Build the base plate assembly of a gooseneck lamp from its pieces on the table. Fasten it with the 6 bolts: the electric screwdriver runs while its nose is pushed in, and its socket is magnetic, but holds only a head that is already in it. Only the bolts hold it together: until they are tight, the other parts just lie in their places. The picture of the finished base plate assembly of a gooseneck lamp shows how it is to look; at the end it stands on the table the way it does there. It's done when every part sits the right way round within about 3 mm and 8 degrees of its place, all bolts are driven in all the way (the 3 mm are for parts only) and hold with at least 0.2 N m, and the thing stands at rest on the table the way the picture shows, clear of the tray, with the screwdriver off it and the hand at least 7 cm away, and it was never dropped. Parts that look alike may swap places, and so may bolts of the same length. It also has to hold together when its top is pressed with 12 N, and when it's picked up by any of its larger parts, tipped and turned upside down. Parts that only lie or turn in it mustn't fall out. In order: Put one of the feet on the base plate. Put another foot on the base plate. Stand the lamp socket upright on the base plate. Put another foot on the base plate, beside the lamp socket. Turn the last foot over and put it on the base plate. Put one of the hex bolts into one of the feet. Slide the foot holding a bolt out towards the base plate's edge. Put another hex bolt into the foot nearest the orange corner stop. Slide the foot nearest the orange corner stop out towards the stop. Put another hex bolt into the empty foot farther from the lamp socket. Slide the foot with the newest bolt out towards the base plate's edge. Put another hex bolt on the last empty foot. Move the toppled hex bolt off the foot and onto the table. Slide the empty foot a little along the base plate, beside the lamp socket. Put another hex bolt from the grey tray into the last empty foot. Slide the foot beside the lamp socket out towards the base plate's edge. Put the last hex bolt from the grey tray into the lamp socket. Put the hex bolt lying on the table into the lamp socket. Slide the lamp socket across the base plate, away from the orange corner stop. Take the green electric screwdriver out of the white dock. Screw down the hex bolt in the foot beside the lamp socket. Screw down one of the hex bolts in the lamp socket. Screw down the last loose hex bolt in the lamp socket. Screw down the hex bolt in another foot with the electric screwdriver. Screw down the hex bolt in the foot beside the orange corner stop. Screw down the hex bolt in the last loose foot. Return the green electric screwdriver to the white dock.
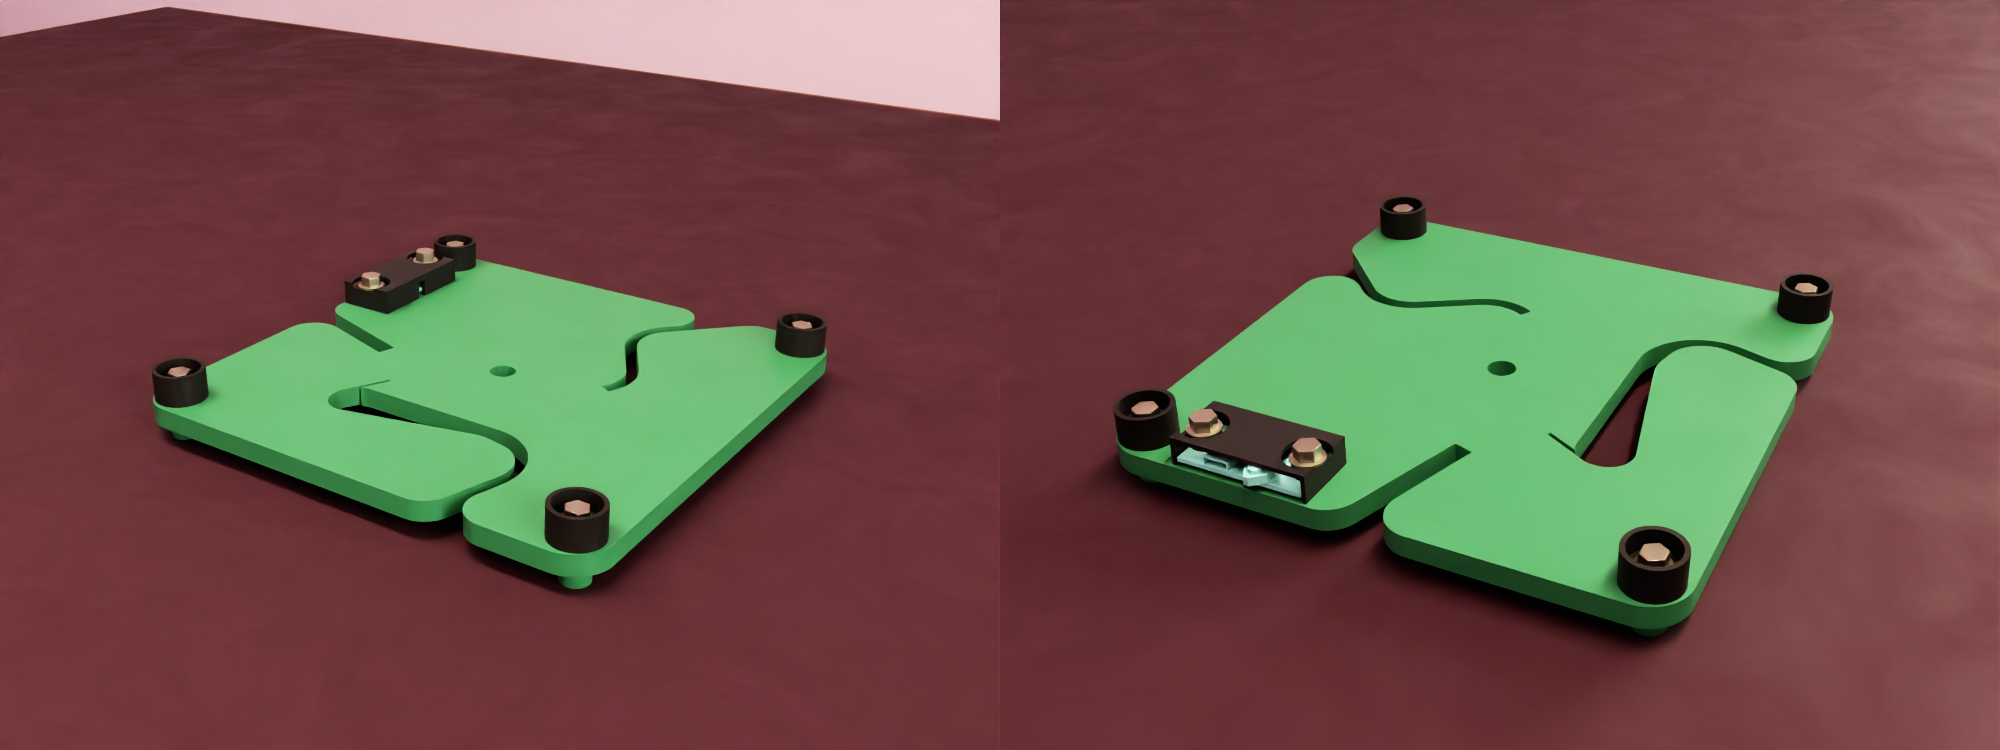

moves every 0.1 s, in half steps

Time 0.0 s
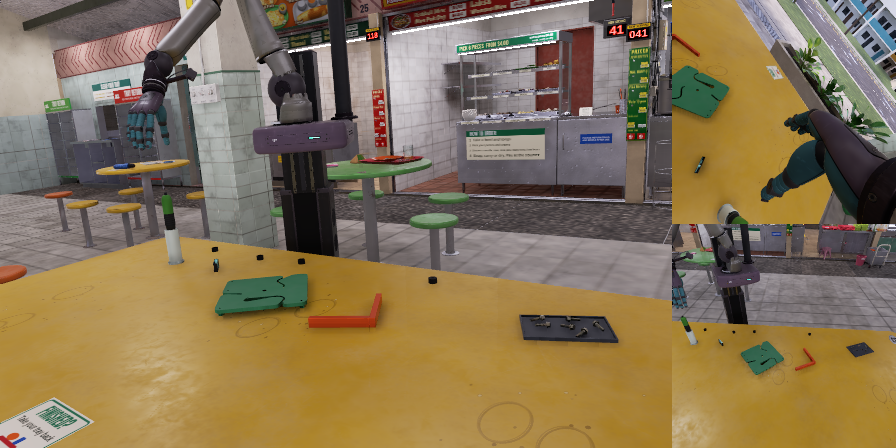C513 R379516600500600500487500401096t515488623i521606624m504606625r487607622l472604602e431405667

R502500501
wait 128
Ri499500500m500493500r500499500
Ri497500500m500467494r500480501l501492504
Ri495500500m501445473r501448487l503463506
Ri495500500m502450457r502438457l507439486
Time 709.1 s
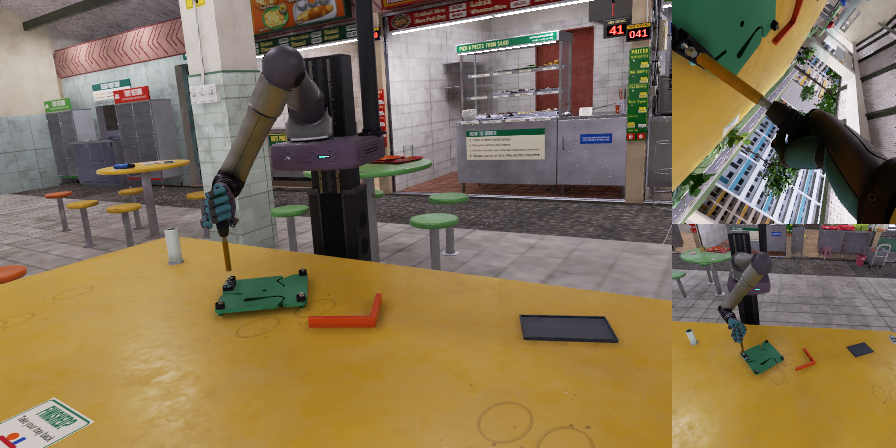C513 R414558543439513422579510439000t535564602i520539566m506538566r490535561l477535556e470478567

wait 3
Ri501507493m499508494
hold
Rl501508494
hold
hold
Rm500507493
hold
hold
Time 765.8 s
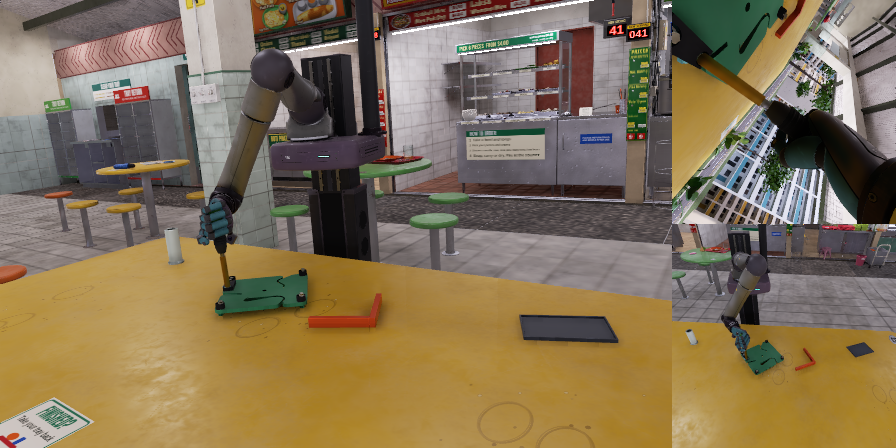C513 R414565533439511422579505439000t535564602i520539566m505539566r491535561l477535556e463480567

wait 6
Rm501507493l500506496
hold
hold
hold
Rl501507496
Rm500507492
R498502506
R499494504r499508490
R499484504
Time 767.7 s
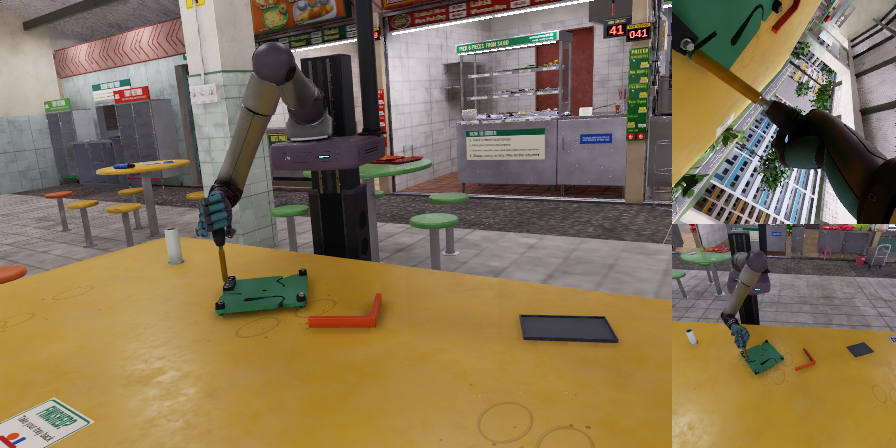C513 R414559533438510422579506439000t535564602i520539566m505539566r490535560l477535556e465476568

R506472466502490501500
R507484444500484500500m500507492
R508492424500480500500
R511496409500476500500
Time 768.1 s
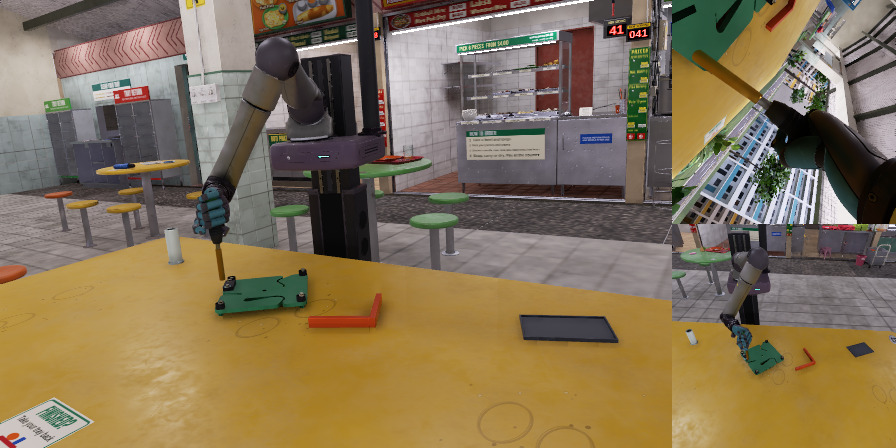C513 R415557523445509417584507446000t535564602i520539566m505539566r490535560l477535556e467473568

R513500398501474498500r499509493
R513502402501474498500
R511500416501478498500
R508500438500484500500
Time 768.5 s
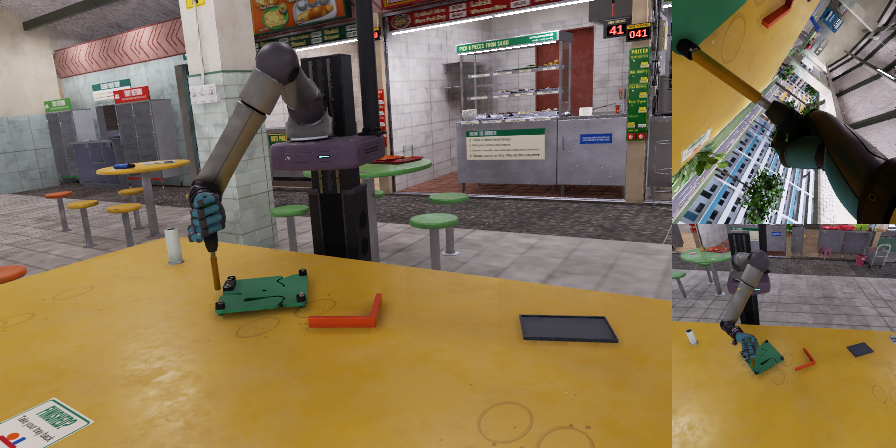C513 R418557507457509410590506458000t535564602i520539566m505539566r490535561l477535556e467476568

R506504458500488500500
R503508478r500509492
Ri501506493
R499500497
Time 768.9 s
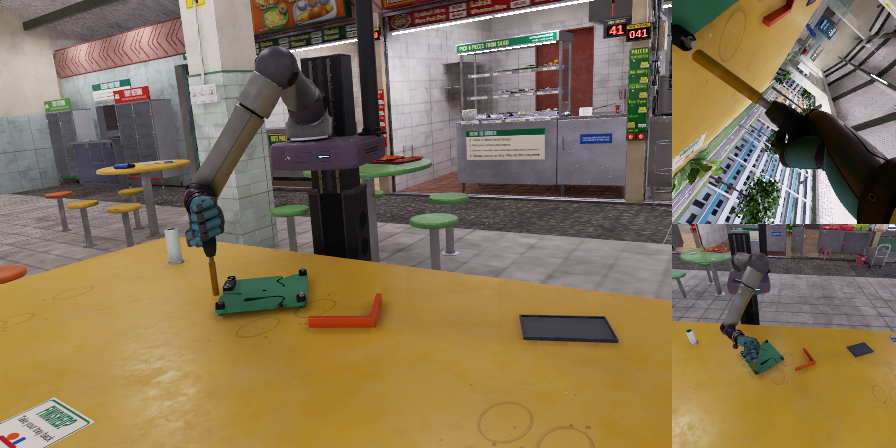C513 R419559503461509408592507461000t535564602i520539566m505539566r491536561l477535556e466478567

hold
R501498503501500498500r499508491
R501498503
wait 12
Ri500506492
Rr498508490
hold
hold
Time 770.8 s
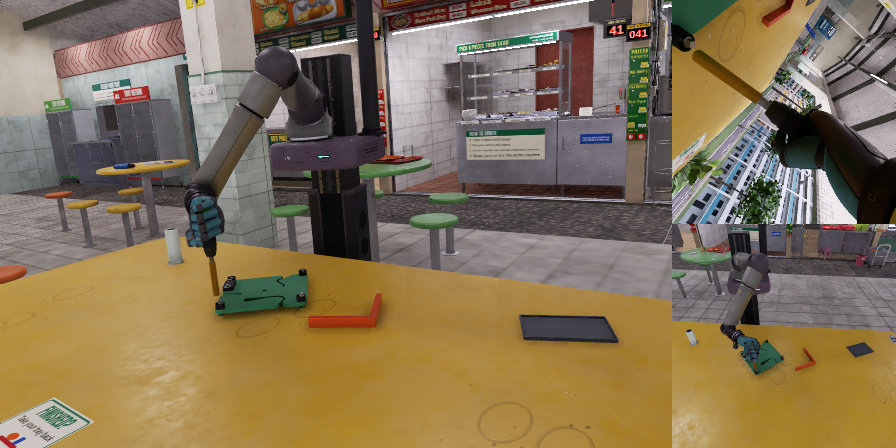C513 R419559503461509408592506461000t535564602i520539566m505539566r490535560l477535556e466478567

Rr499509492
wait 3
R501500503
R503504502
R506510502498500499500r500509493
R509512501497500498500
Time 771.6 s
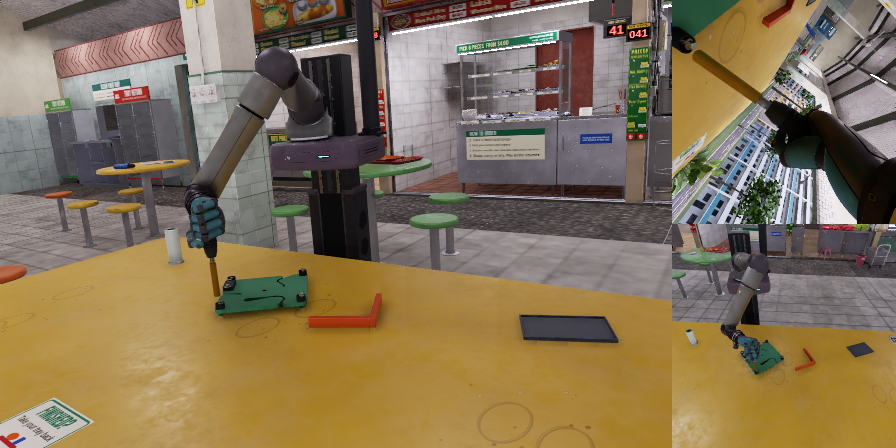C513 R419559503461509408592506461000t535564602i520539566m505539566r490535560l477535556e466479567

R509514501
R506510502498500499500
R503508502r499509493
hold
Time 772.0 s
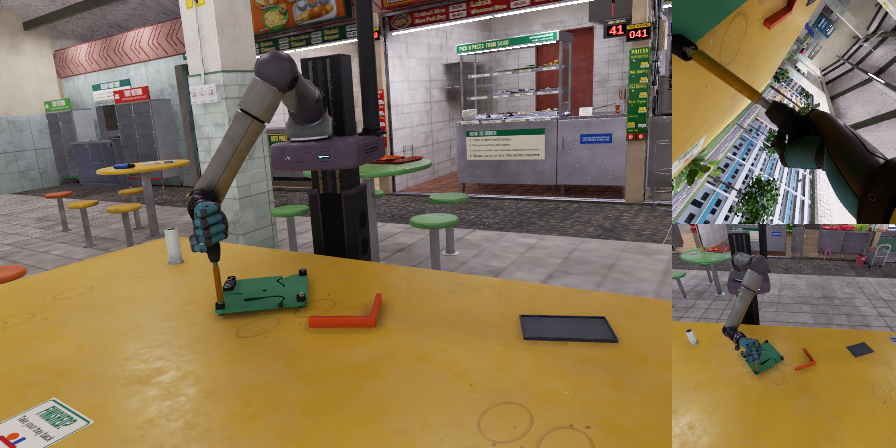C513 R421562502461508408592505461000t535564602i520539566m505539566r491535560l477535556e466481567

R498502503
R497502505
R495504504i501506493
R494504506
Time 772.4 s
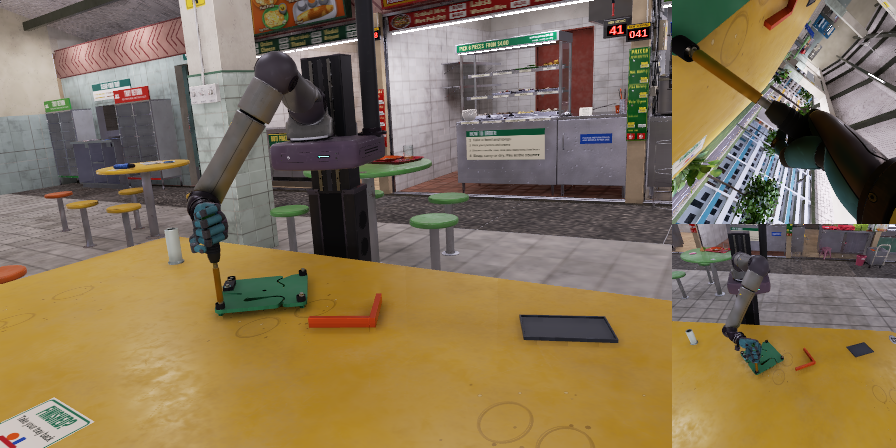C513 R420562502461508408592505461000t535564602i520539566m505539566r491535561l477535556e465481566

R494504506
R492504504
R492506504i501506492
R494508506
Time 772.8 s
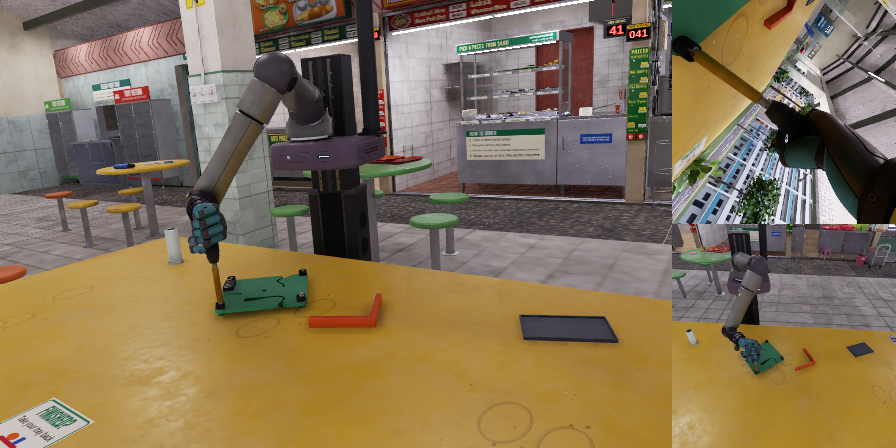C513 R419562503461509408592504461000t535564602i520539566m505539566r491535561l477535556e465482567

hold
R497508505
R498508503
R496508502
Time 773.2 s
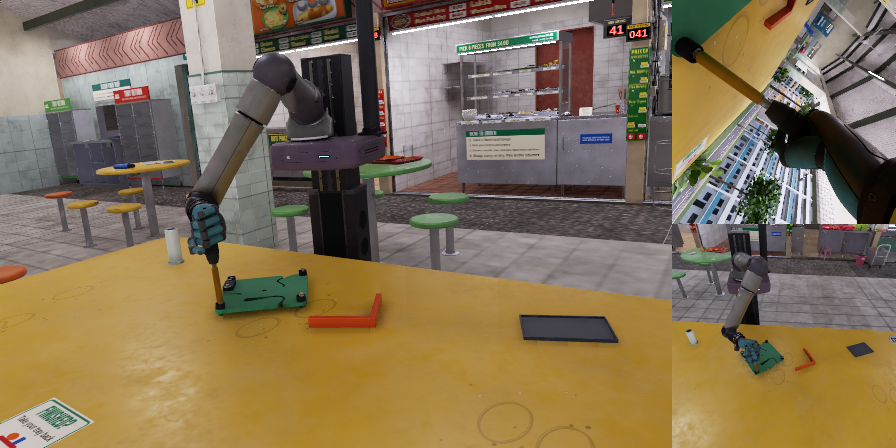C513 R419563503461509408592503461000t535564602i520539566m505539566r491535561l477535556e464482567

R496508502l500506494
R498508503
R498510503
Rl501506495
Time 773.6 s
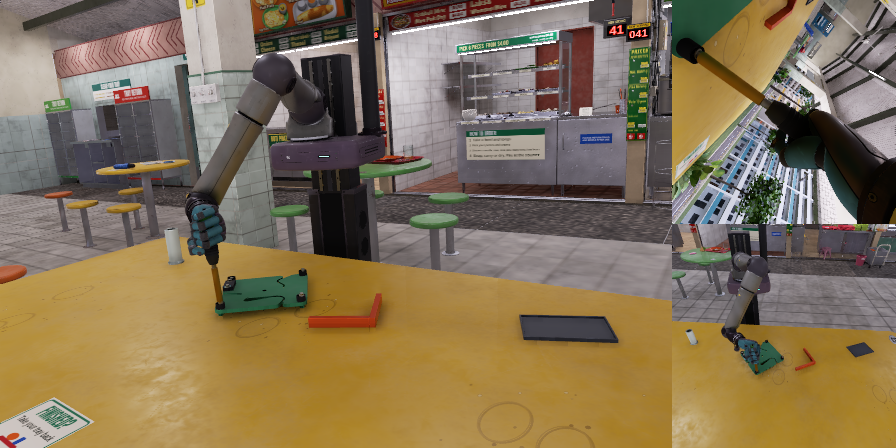C513 R419563502461510409592503461000t535564602i520539566m505539566r491535561l476535555e464482566

Rr498509493
R499508504
hold
Rr499509492
R499508504
Ri500506492
Rm501507492
hold
Rr500509492
Rl502507495
hold
Rm500507492r499508491
Ri501506492
hold
Rm499507493
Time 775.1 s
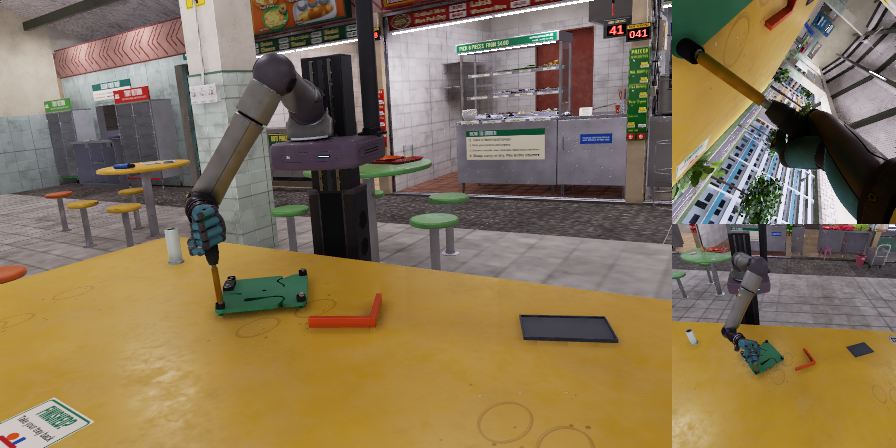C513 R419563502461510409592503461000t535564602i520539566m506539566r490535560l477535555e464482566

hold
R498504506l501507496
R498498506
R498494506m500507492
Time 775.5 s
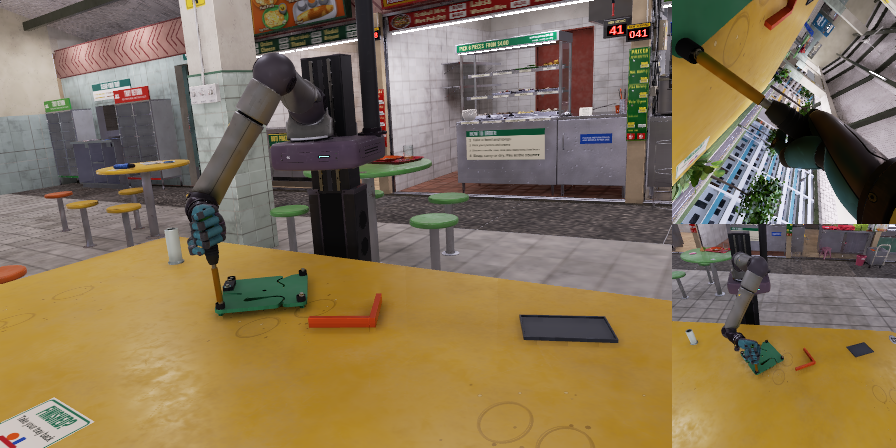C513 R419563502461510409592503461000t535564602i520539566m505539566r490535560l477536556e464482567

R498490506r499509493
R498486506
R498480503
R499474504l500506495
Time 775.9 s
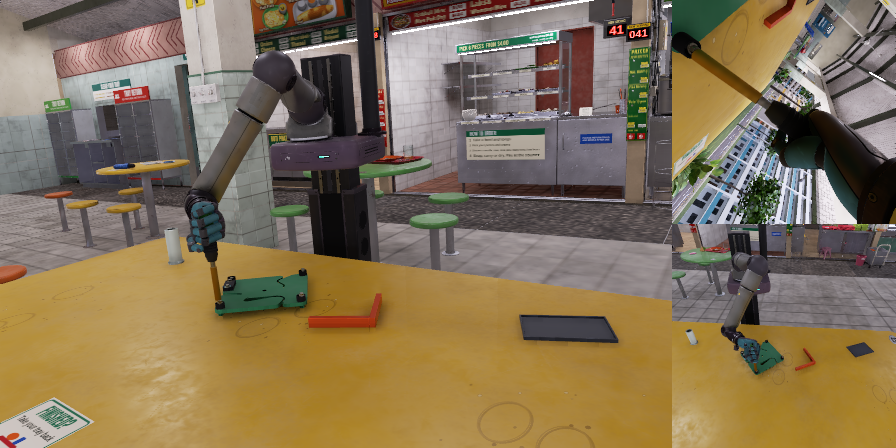C513 R419561503461509408592505461000t535564602i520539566m505539566r490535561l477536556e465481567

R501474503
R501482503499500502500
hold
Rl501506494
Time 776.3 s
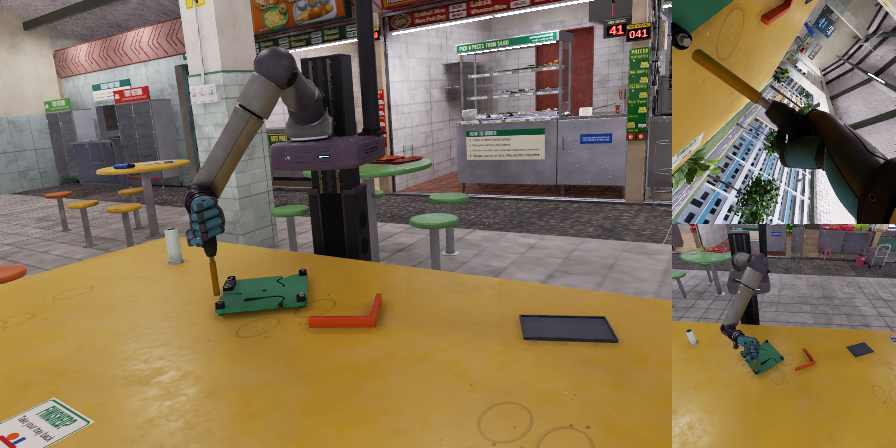C513 R419558503461508408592505461000t535564602i520539566m505539566r490535561l477536556e465479567

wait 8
Rr499509493
hold
hold
hold
hold
Rm500506491
hold
hold
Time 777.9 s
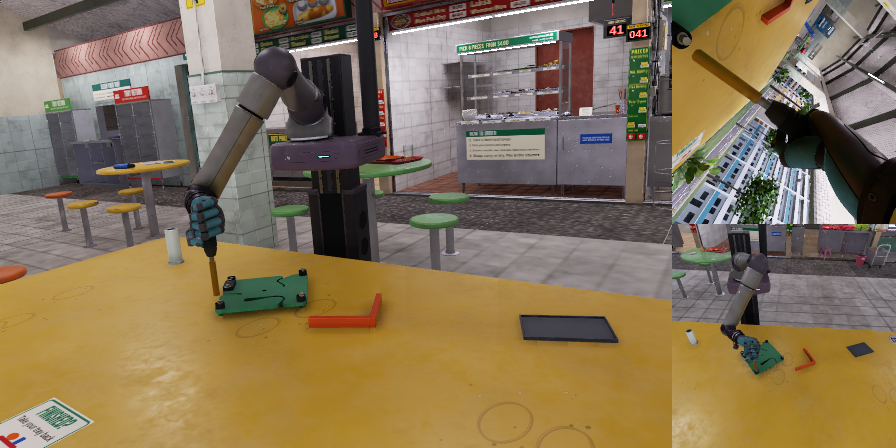C513 R419558503461507408592505461000t535564602i520539566m506539566r490535561l477535556e465479567

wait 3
Rm500507492
Rr499509493
hold
hold
R502502504
R504508505
